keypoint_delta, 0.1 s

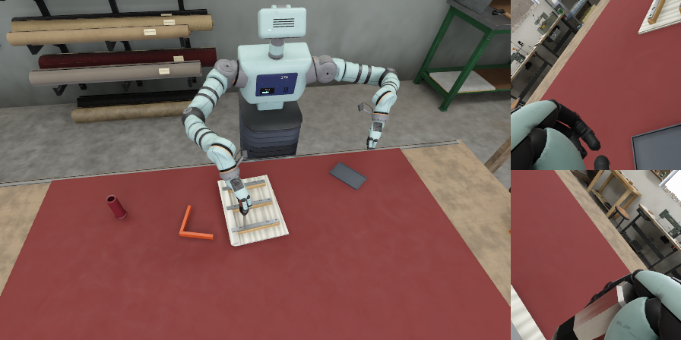R -30 784 541, 7 100 2, 47 -1 -88, 25, tips 6 20 104, 19 59 106, 3 57 105. L 489 810 854, 0 100 0, 21 0 98, 2, tips 15 -29 91, 15 -51 91, 6 -36 63. Base. Camera 981, 1 75 66, 100 -1 0

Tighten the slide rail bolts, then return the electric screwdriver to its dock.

R500507500507500488492500515t505515497i499487496m501493498 L500500501501500503499500494t500500500i500500500m500500500 B500500500
